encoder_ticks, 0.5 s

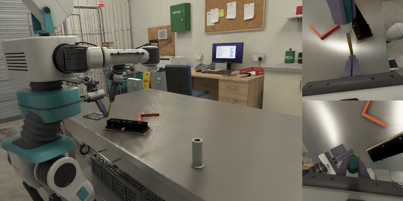R joints 87 25 -92 98 -85 64 104, 447 30 162, 0 41 -91, -54 -77 -35, 30. L joints 69 48 -93 96 -79 49 -52, 449 100 39, -1 -56 -83, -100 0 1, 2. Torso joints 362. Base. Camera -490 -983 472, 77 59 -25, 59 -80 -6
3039,2337,1006,3164,1077,2781,3228,30,2827,2590,993,3144,1150,2604,1452,2,362,0,0,2048

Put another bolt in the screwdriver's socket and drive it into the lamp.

3034,2334,1006,3162,1071,2779,3174,0,2827,2592,995,3145,1154,2603,1449,0,362,0,0,2048
